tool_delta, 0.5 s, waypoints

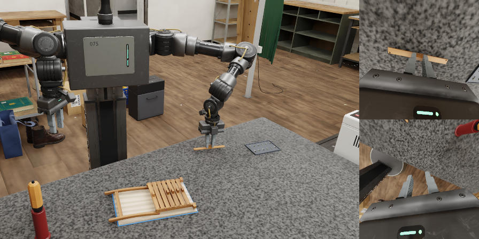R -400 557 1024, -1 100 0, -28 0 -96, 32. L 182 794 1352, 0 100 0, 96 0 26, 17. Base. Camera 829, 2 44 90, 100 -5 0

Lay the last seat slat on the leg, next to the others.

R500500500 L428452462500501544483 B500500499
